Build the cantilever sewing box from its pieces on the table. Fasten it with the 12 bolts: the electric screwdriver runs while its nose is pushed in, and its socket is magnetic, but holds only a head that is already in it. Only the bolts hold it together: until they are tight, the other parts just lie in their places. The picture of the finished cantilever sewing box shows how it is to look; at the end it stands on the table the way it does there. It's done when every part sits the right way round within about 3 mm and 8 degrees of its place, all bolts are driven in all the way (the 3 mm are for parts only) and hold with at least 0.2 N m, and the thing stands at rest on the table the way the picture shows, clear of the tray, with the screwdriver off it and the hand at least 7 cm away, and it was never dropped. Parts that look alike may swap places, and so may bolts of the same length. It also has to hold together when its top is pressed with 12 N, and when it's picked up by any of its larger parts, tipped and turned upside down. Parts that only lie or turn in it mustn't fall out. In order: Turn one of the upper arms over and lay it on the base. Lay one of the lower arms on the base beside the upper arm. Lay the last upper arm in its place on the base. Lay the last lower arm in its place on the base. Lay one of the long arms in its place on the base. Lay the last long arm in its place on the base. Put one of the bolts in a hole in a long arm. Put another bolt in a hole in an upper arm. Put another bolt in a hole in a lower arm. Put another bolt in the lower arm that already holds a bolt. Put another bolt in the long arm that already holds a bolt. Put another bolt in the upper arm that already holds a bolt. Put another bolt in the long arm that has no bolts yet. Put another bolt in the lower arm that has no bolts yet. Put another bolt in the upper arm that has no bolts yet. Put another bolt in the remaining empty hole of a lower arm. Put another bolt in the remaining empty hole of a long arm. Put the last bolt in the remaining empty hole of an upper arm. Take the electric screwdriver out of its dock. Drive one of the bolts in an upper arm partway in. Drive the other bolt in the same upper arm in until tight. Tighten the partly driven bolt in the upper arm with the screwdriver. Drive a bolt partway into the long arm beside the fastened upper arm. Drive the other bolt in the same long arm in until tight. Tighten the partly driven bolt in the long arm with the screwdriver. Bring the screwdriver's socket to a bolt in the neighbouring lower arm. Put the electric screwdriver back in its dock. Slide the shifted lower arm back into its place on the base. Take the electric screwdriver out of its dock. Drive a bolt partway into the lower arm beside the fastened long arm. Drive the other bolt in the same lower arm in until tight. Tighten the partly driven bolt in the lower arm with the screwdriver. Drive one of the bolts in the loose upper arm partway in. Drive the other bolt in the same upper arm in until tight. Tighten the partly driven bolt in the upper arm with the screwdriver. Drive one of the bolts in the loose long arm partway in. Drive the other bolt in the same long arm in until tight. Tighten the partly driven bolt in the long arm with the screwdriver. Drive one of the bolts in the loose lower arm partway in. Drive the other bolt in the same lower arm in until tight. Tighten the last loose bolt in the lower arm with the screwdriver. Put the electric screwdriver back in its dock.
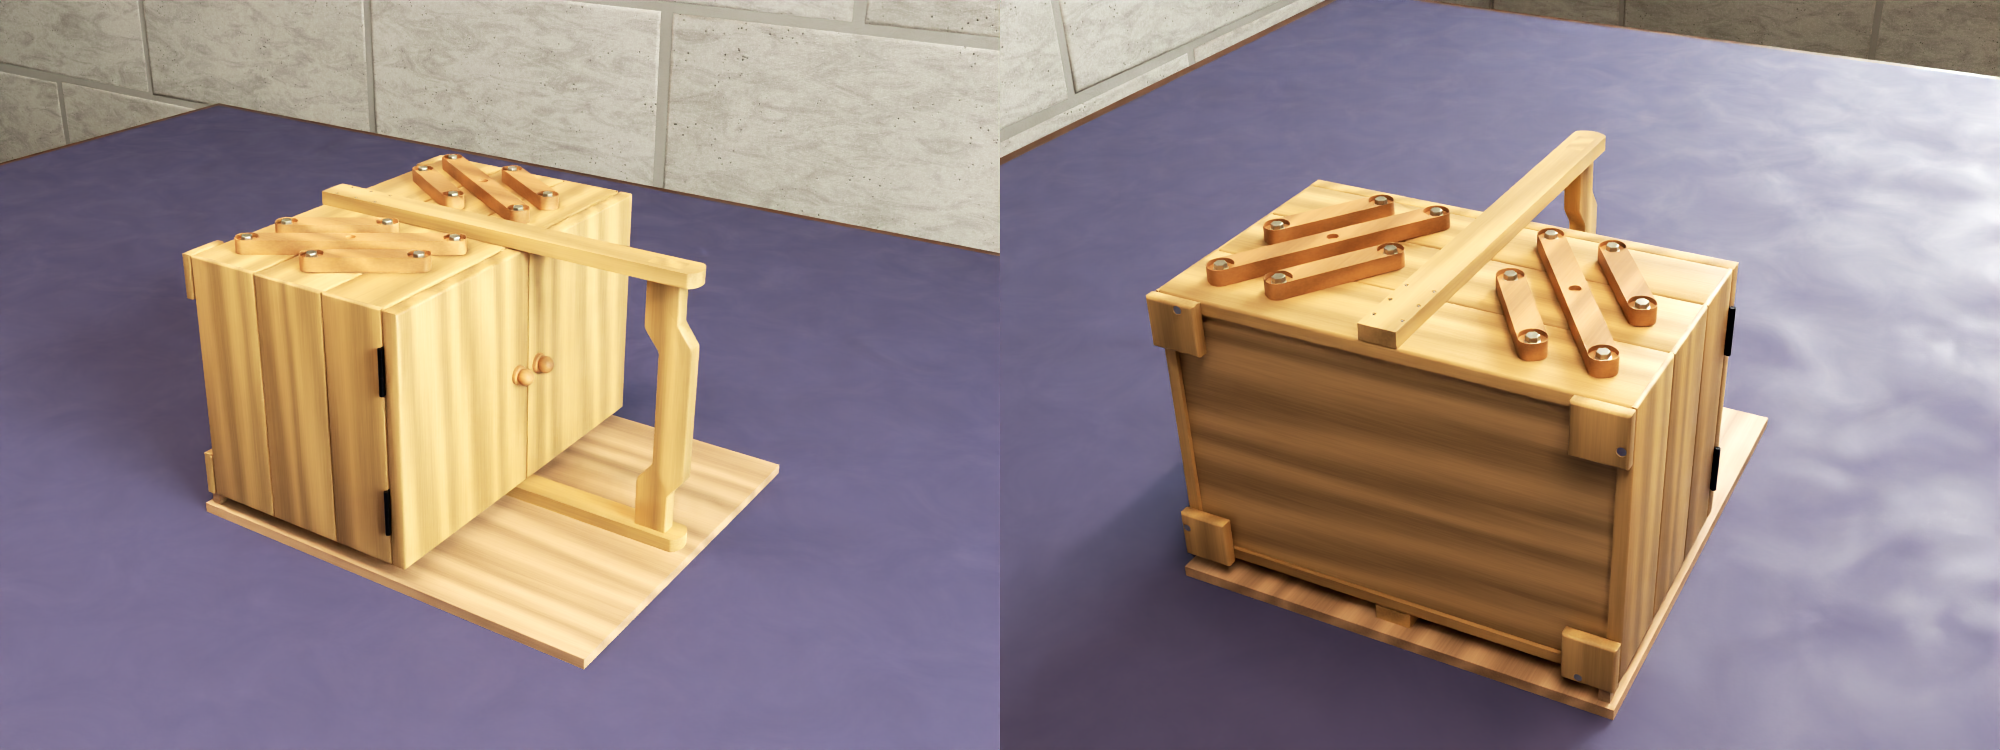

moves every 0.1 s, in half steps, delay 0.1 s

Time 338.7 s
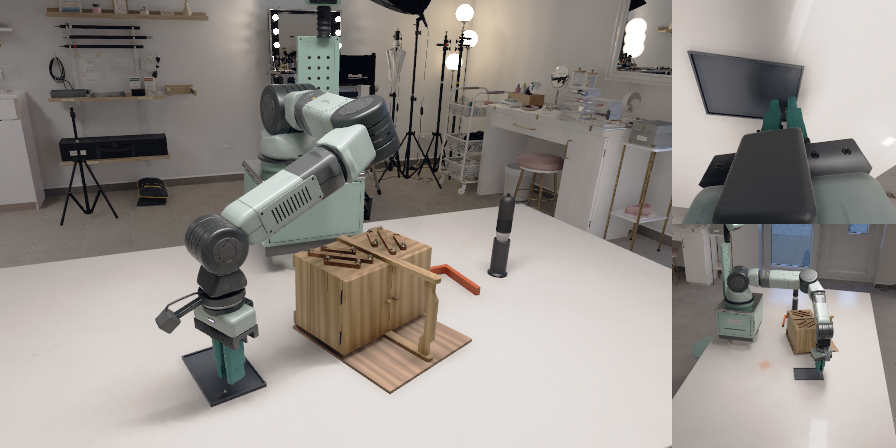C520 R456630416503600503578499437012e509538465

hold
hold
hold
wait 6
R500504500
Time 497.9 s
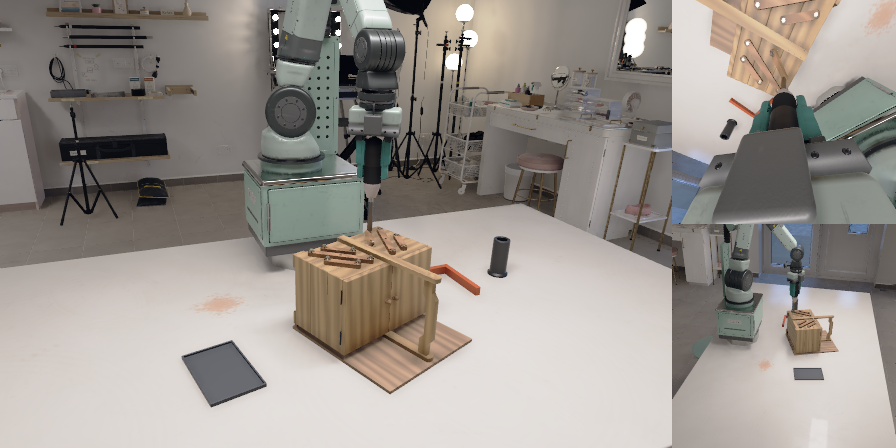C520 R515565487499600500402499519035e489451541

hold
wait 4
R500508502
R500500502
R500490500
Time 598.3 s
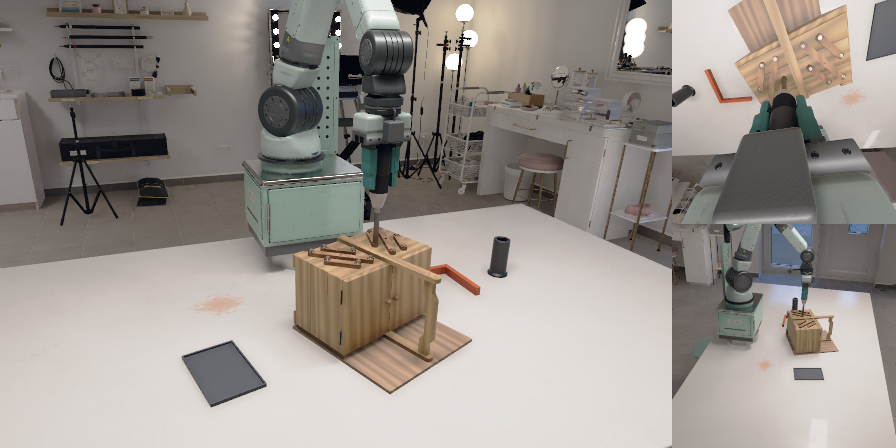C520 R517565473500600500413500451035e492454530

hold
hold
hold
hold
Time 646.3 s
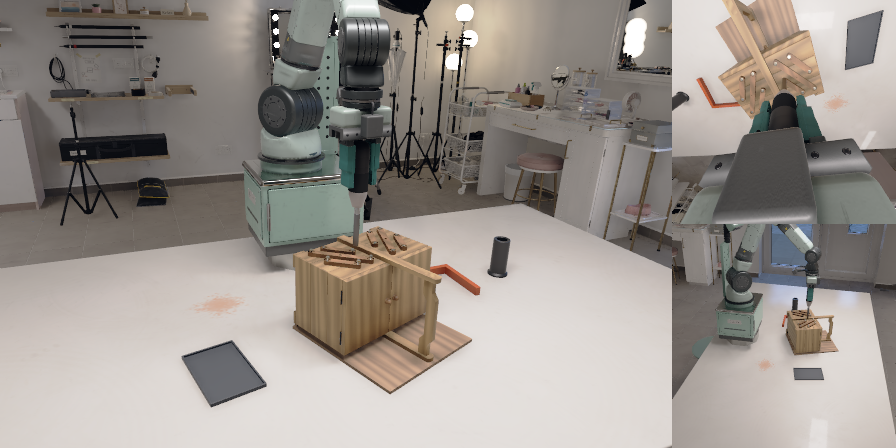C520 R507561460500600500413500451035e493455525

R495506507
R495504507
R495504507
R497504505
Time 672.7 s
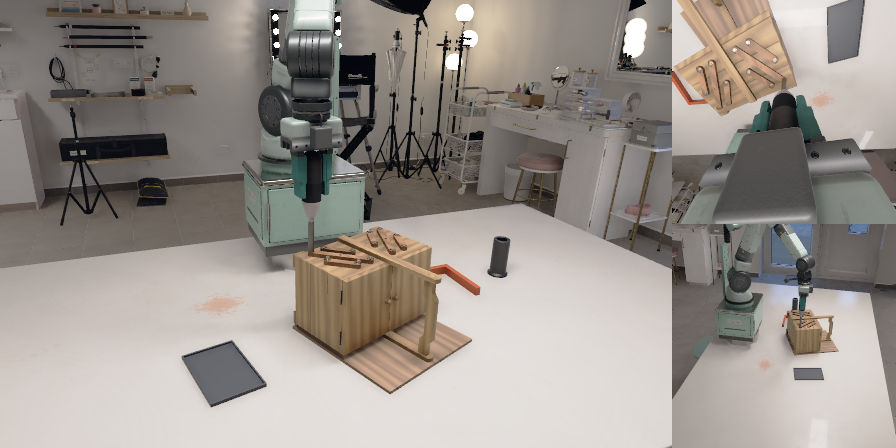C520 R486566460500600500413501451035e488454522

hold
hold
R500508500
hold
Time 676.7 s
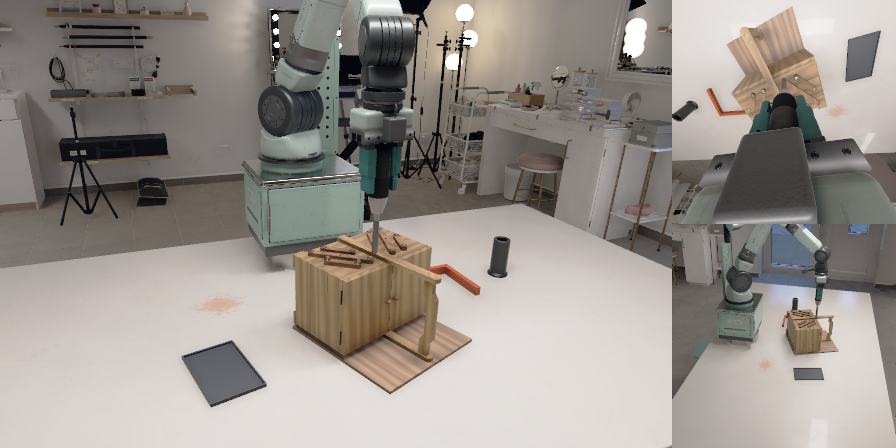C520 R515560451500600500413500451035e499459519

R496506509
R495504507
R495504507
R498504509
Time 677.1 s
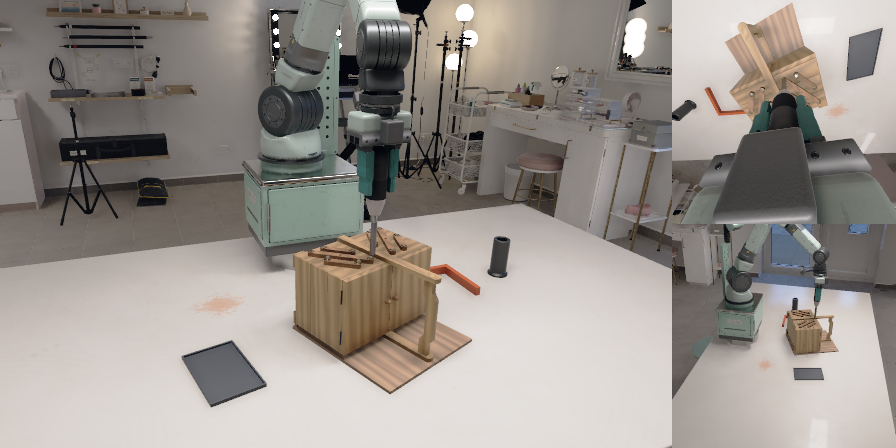C520 R514562453500600500413500451035e499459519

R498504509
R497504507
R498504502
R500504500
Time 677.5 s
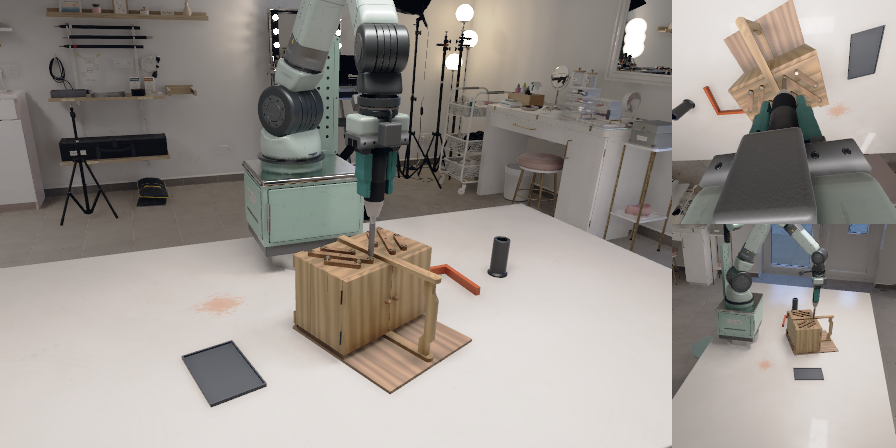C520 R514563454500600500413500451035e499458520

R500504500
R500504500
R500508500
R500510500
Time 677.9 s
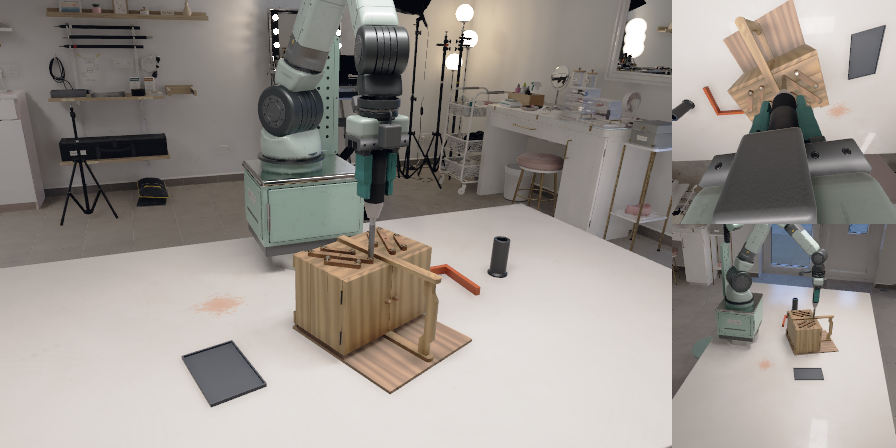C520 R514564454500600500413500451035e499458520

R498512500
R498514500
hold
hold
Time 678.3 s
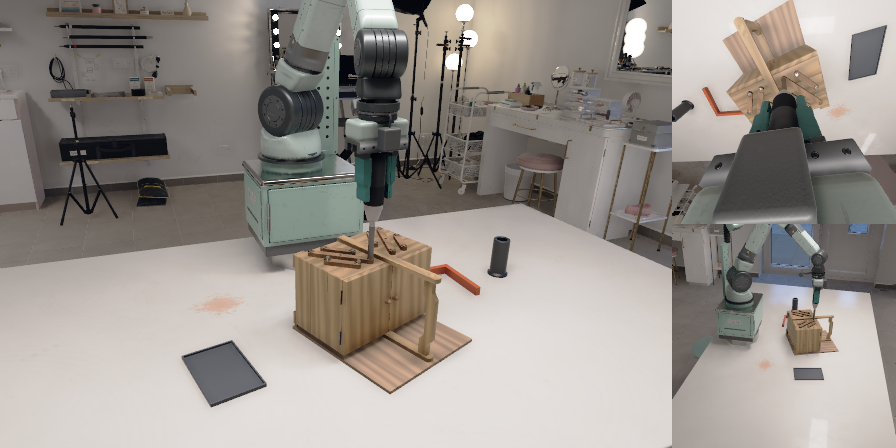C520 R514565454500600500413500451035e499459519

hold
hold
hold
R500508500
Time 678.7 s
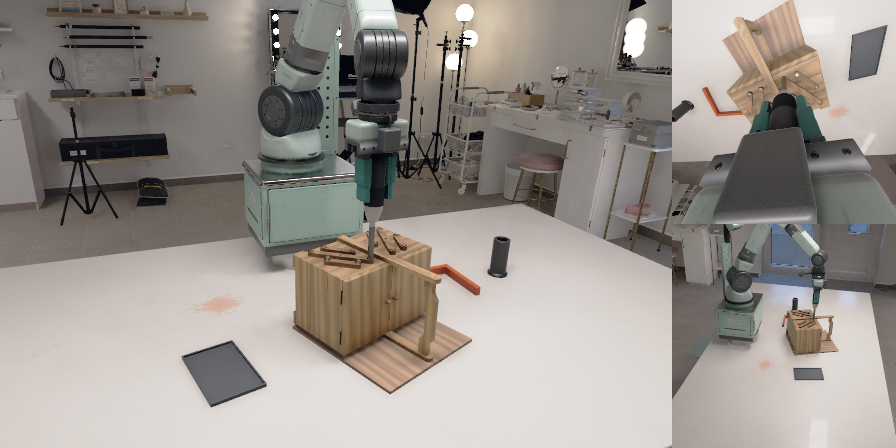C520 R514565454500600500413500451035e499459519

hold
hold
hold
hold
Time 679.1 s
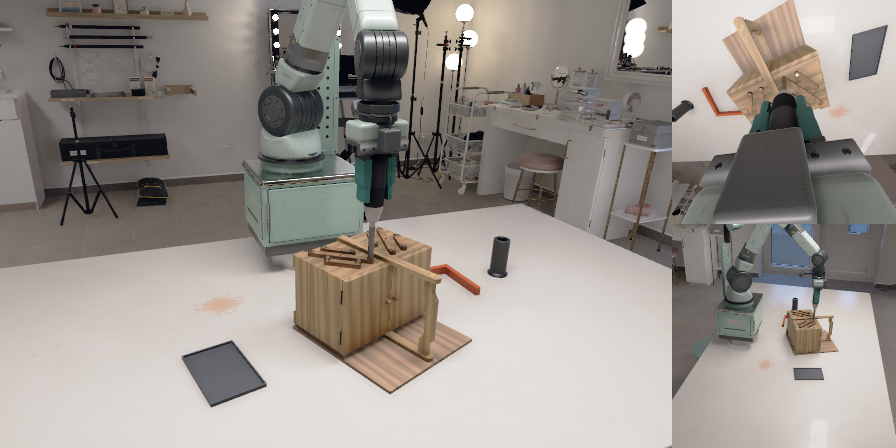C520 R514565454500600500413500451035e499459519

hold
hold
R500508500
hold
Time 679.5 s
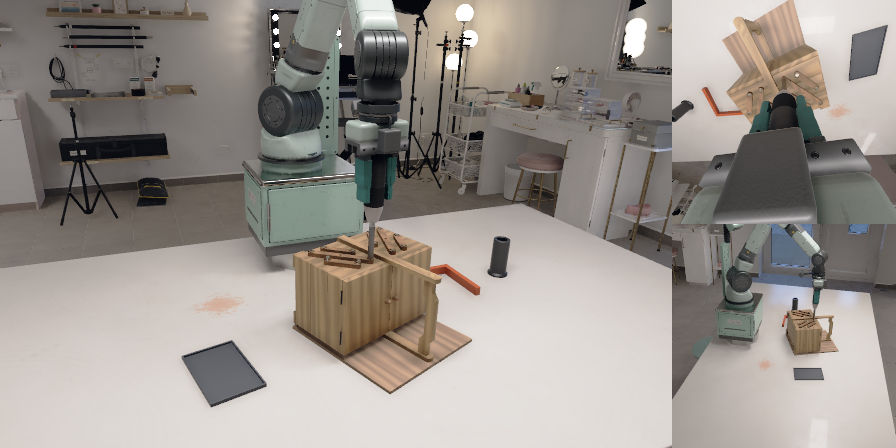C520 R514565454500600500413500451035e500459518

hold
hold
hold
R500508502
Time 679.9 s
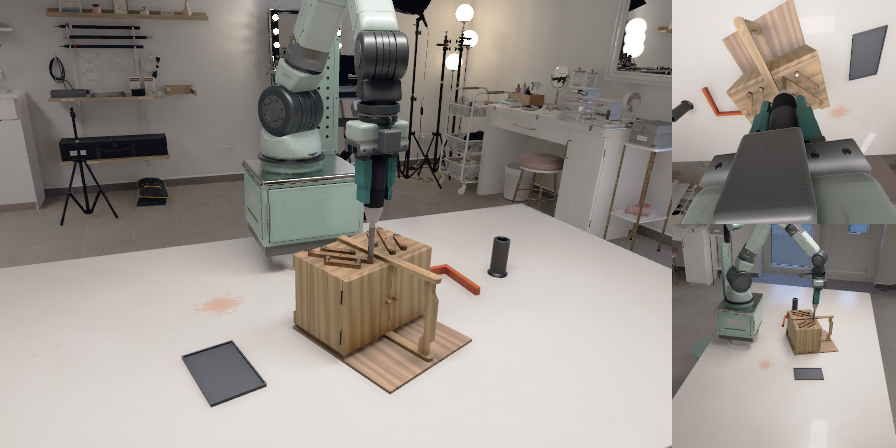C520 R514566454500600500413500451035e500459518

hold
hold
hold
hold
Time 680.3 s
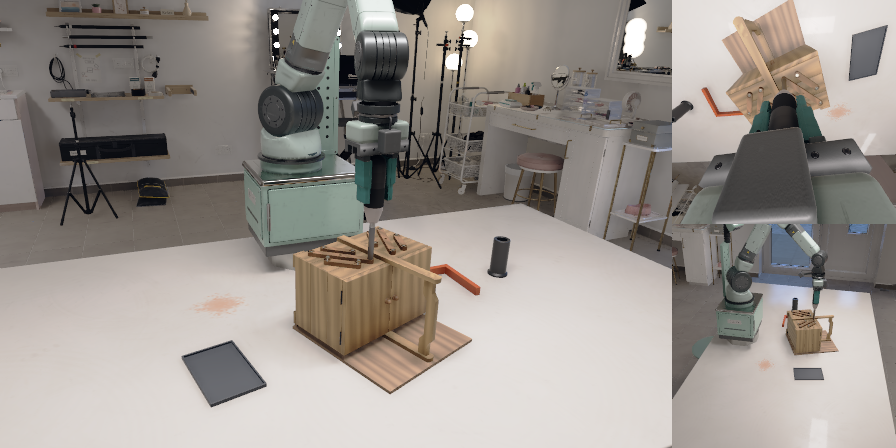C520 R514566454500600500413500451035e500459519

hold
hold
R500508500
hold
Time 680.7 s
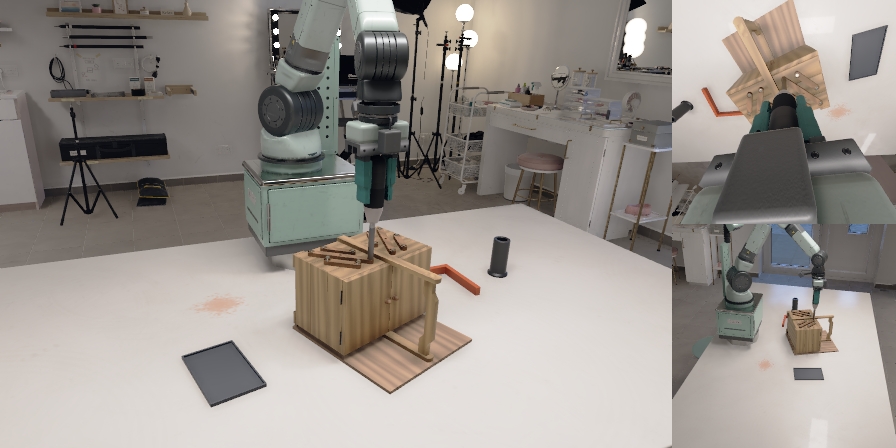C520 R514566454500600500413500451035e500459518

hold
hold
hold
hold
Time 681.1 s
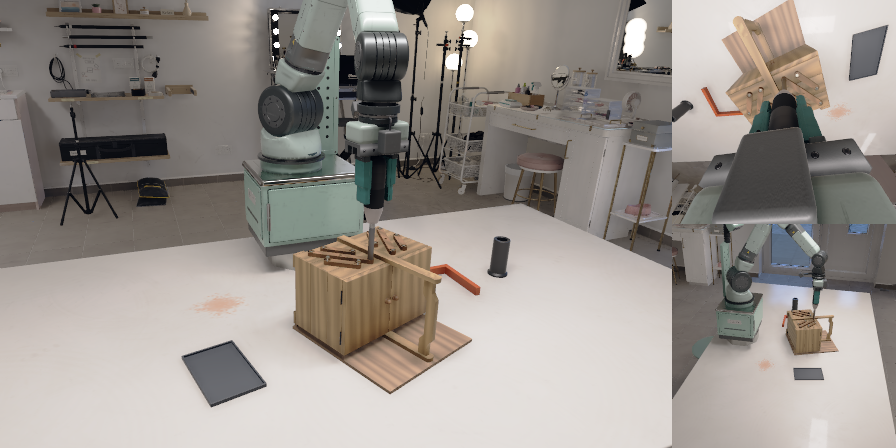C520 R514566454500600500413500451035e500459518

hold
hold
hold
hold
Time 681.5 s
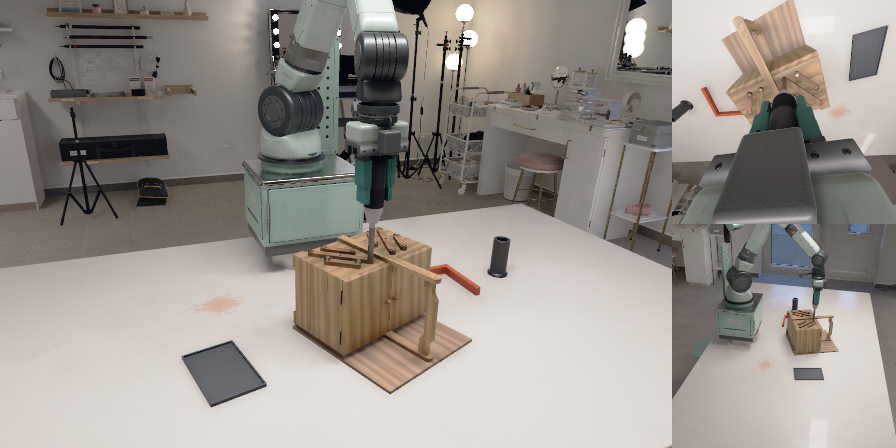C520 R514566454500600500413500451035e500459518

hold
hold
hold
hold
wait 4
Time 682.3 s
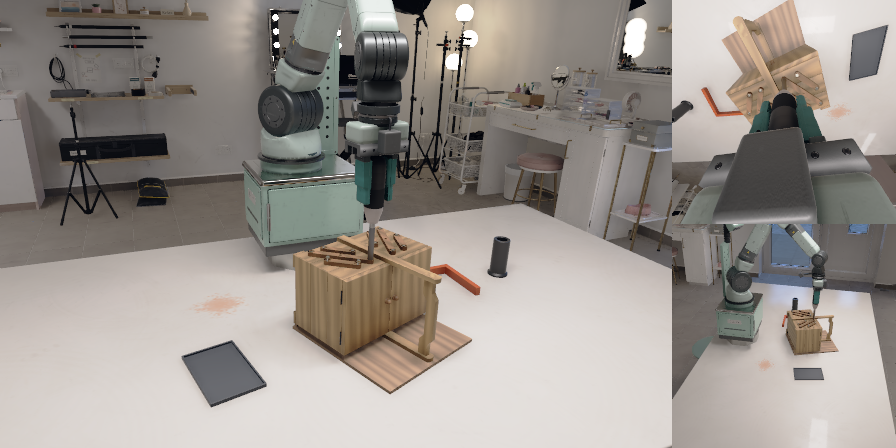C520 R514566454500600500413500451035e500459518

hold
hold
hold
hold
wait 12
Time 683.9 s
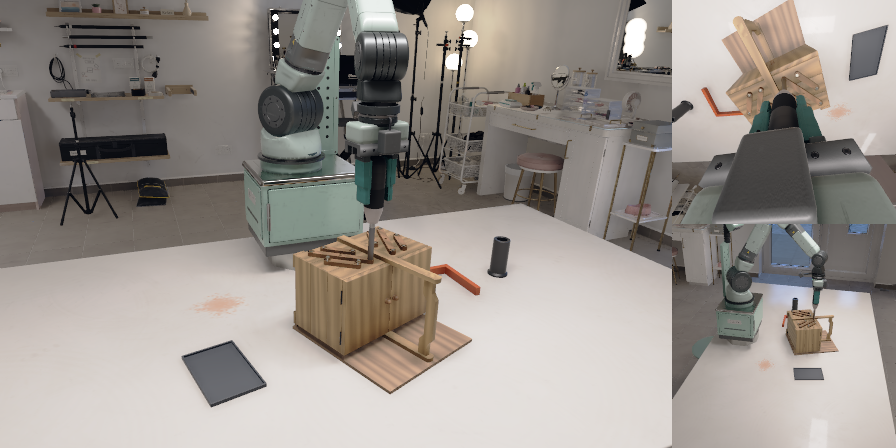C520 R514566454500600500413500451035e500459518

hold
hold
hold
hold
hold
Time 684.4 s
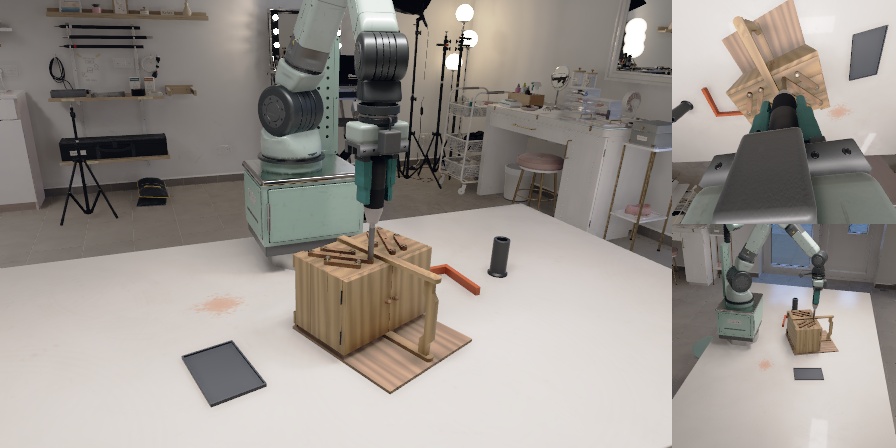C520 R514566454500600500413500451035e500459518

hold
hold
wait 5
R500502500
R500494500
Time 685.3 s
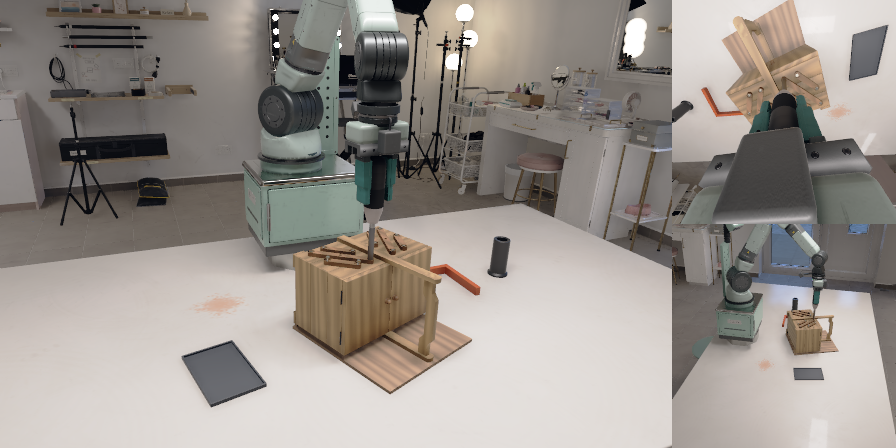C520 R514566454500600500413500451035e500459518

R500484498
R497472497
R493468485
R485480469
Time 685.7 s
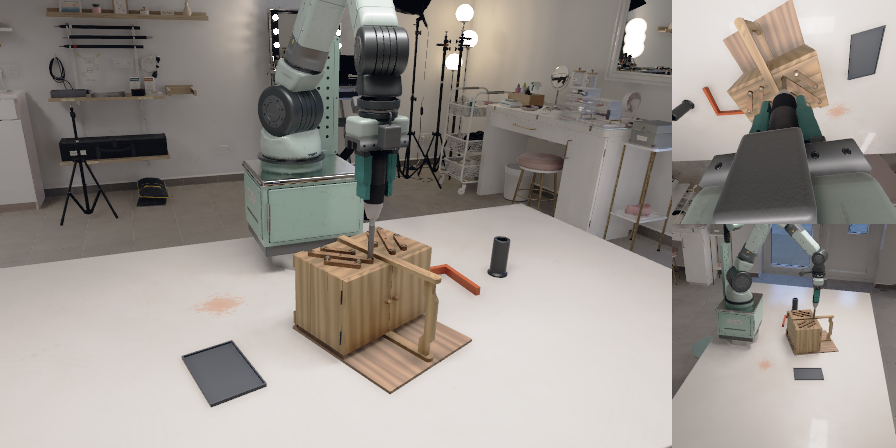C520 R513563454500600500413500451035e498458519

R481494461
R482498467
R489498480
hold
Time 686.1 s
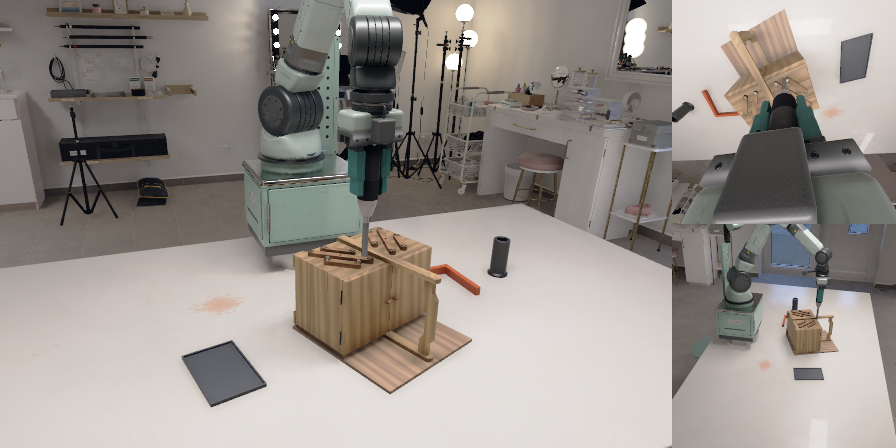C520 R510560447500600500413500451035e498460516

R498498498
hold
hold
hold
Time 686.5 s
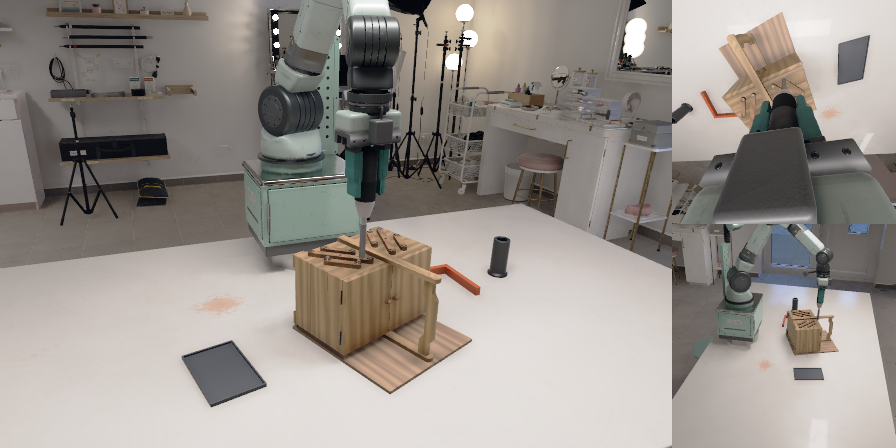C520 R509560446500600500413500451035e499460515

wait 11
R500498502
R499500504
R496502509
R494506512
R496506511
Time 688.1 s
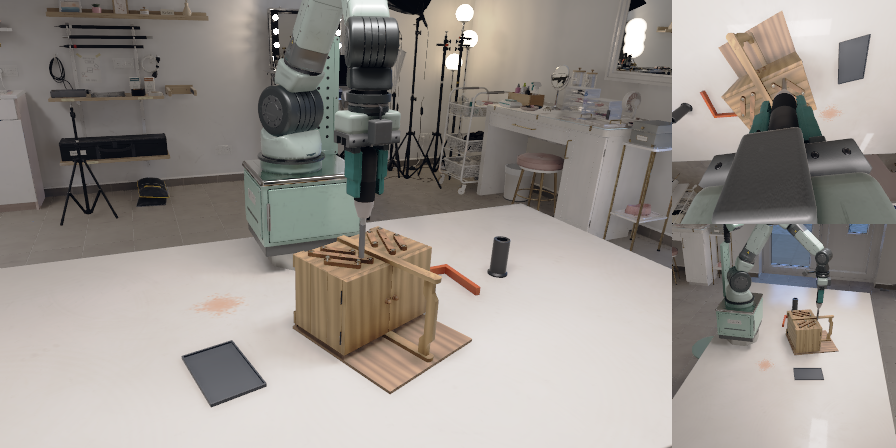C520 R509561447500600500413500451035e498460516

R498506509
R499504504
hold
hold
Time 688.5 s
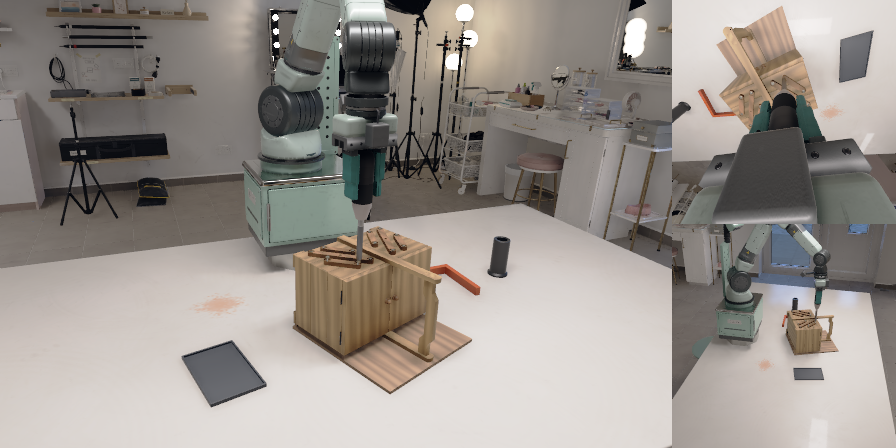C520 R508562449500600500413500451035e498459516

R498498500
hold
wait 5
R502500500e508504500
R502504500
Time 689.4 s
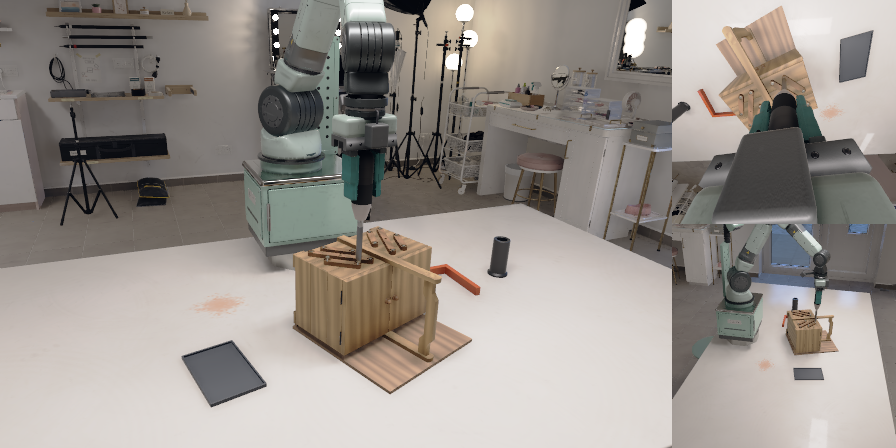C520 R508563449500600500413500451035e498459516

R500504500
R498504498
hold
R498504500
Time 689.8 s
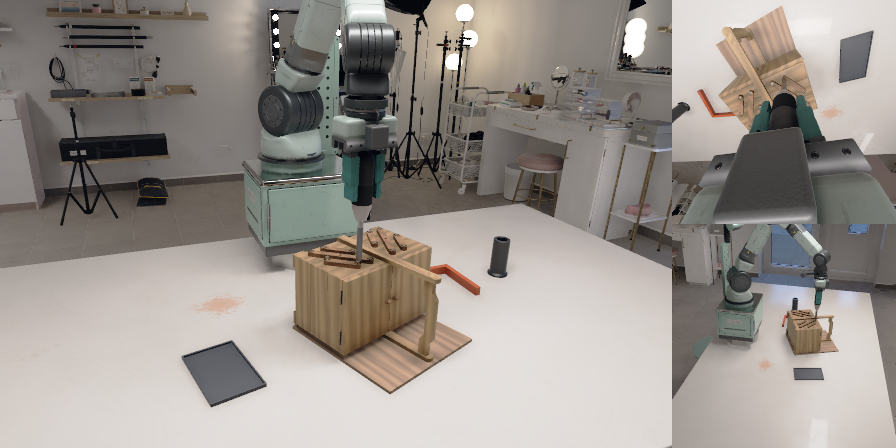C520 R508563448500600500413500451035e499460516

hold
hold
R500508502
R500512502
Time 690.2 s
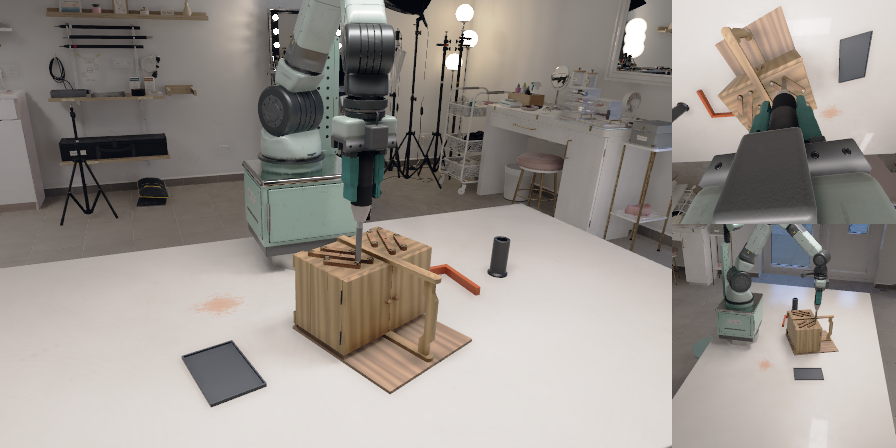C520 R508563448500600499413500451035e499460516

R498510500
R500508500
hold
R500506500
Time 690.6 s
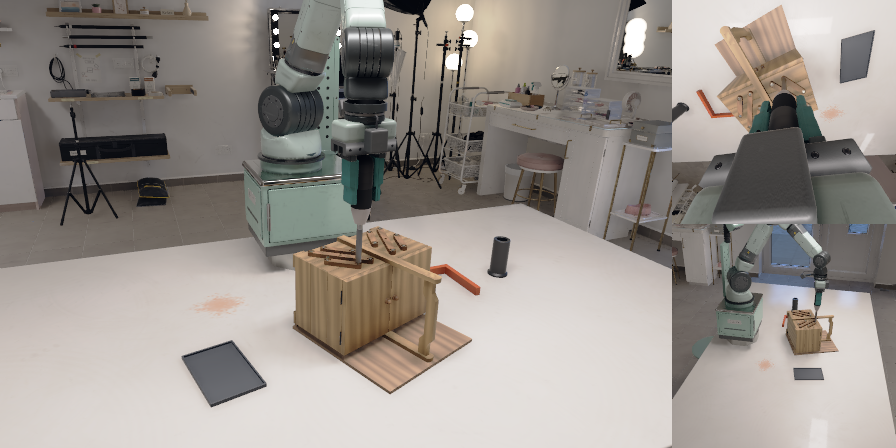C520 R508564449500600500413500451035e499460515

hold
hold
R500506500
hold
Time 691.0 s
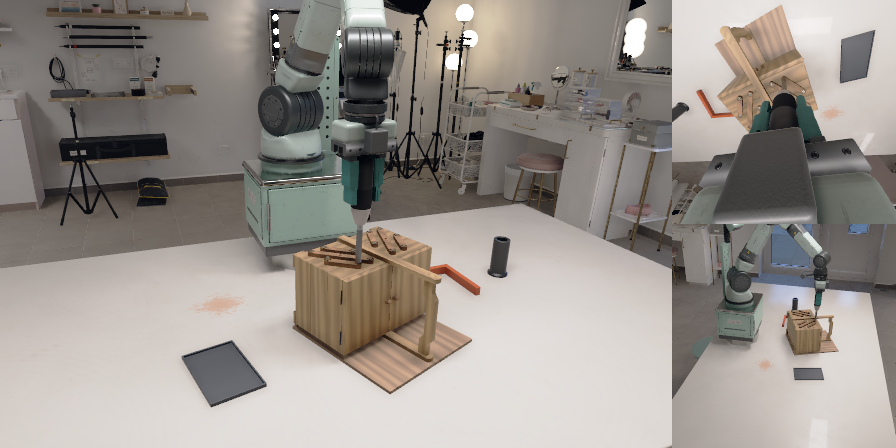C520 R508565449500600500413500451035e499460515

hold
R500506500
hold
hold
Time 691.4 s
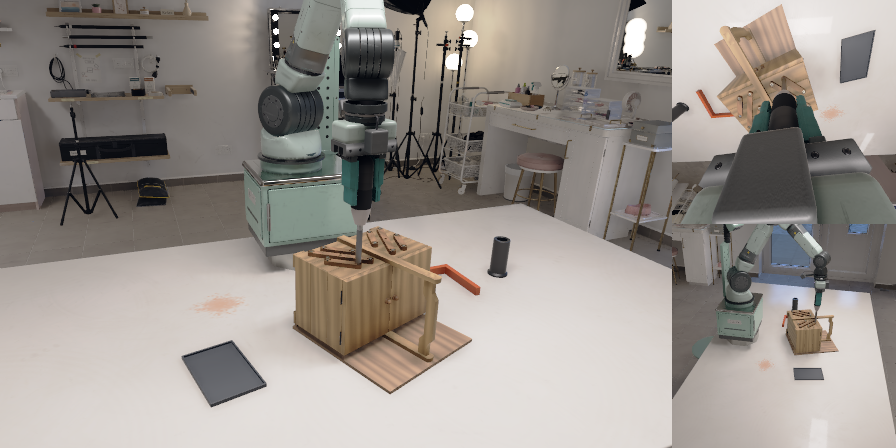C520 R508565449500600500413500451035e499460515

hold
hold
hold
hold
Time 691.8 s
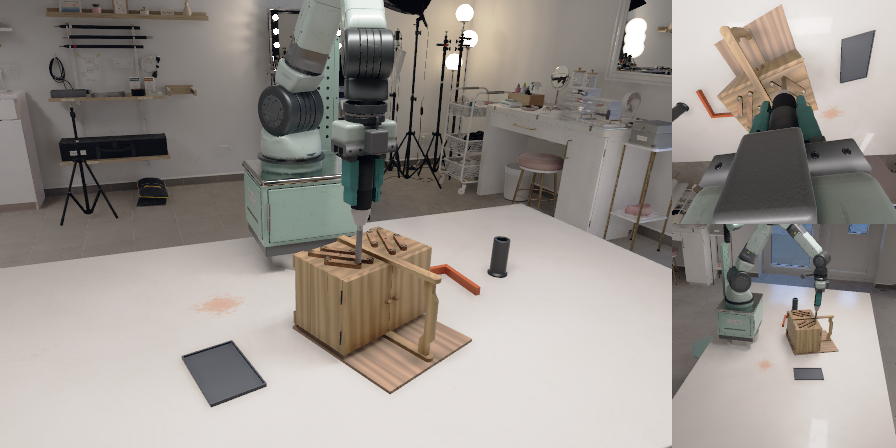C520 R508565449500600500413500451035e499460515

hold
R500502500
R500494500
R498486500
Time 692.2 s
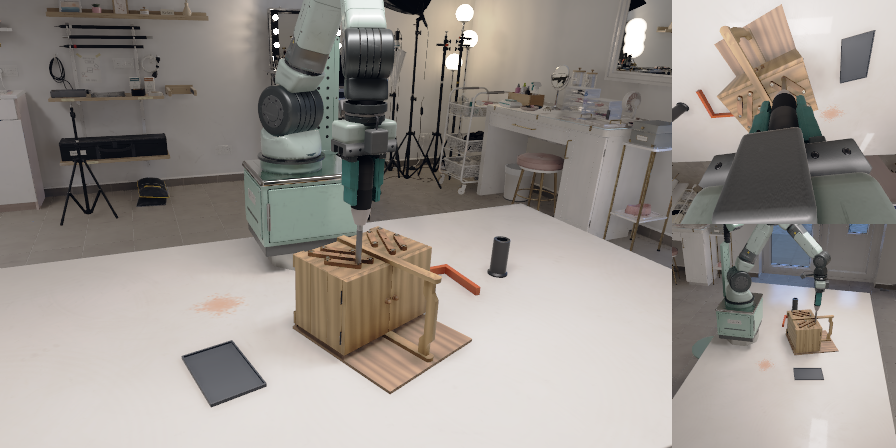C520 R508564449500600500413500451035e499460515

R490478500
R477472499
R455482500
R443494501
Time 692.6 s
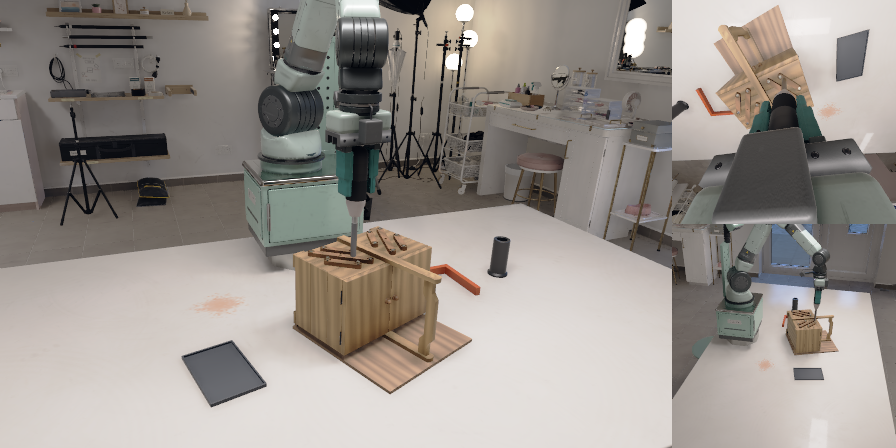C520 R505561448500600500413500451035e497459517

R451498503
R472498502
hold
hold
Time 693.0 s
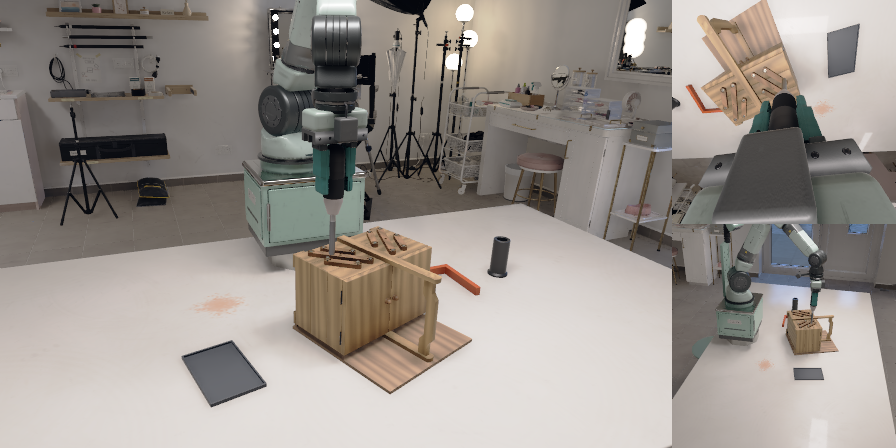C520 R496560449500600500413500451035e493457517

R500498500
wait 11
R500498502
R497500505
R494502508
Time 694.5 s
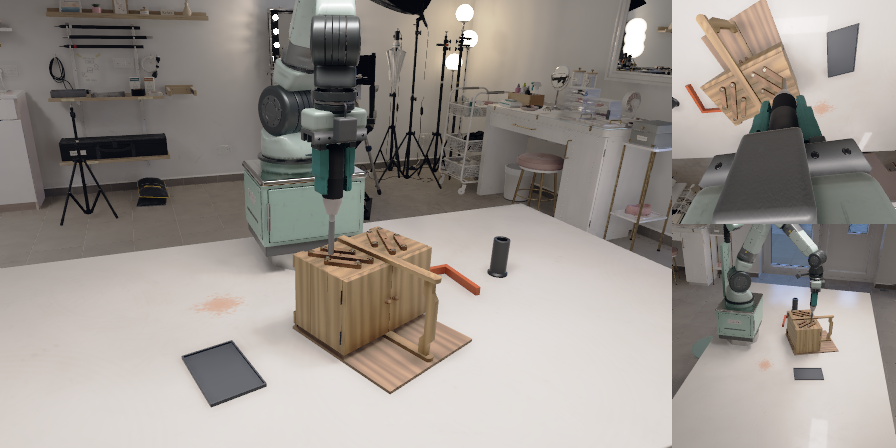C520 R496560449500600500413500451035e493457517

R494504510
R494506512
R496506509
R497504505
